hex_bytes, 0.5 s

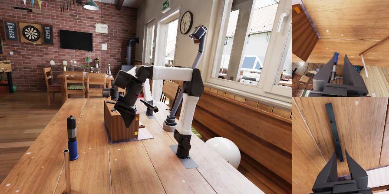R -235 452 1219, 0 100 0, 97 0 23, 28. L -59 298 651, -38 93 -3, 6 -1 -100, 27. Camera 483, 2 24 97, 100 -7 0

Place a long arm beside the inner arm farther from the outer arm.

8117FF81580280080CA18AE99DE7B578F86169DA53
